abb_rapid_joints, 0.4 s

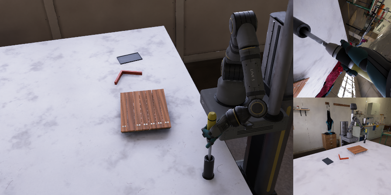R joints -68 14 14 123 -72 75 55, 289 271 984, 54 -71 -45, 74 66 -14, 0, tips 55 80 66, 17 29 69, 4 23 56. Torso joints 531. Base. Camera 588 1125 1802, -10 -80 -59, -98 17 -6
MoveAbsJ [-67.8,14.2,13.8,122.7,-72.4,74.7,55.1], vmax, fine, tool0;
g_MoveTo 0.0;
Set_thumb [55.1,80.5,65.7];
Set_index [17.5,28.7,68.8];
Set_middle [4.4,22.9,55.6];
Set_torso [530.6];
Set_base [0.0,0.0,0.0];

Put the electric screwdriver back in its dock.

MoveAbsJ [-68.0,17.2,13.6,123.1,-73.7,73.9,58.6], vmax, fine, tool0;
Set_thumb [53.9,80.4,67.5];
Set_index [18.3,28.2,61.4];
Set_middle [4.6,27.1,50.0];
Set_base [0.2,-0.1,0.0];
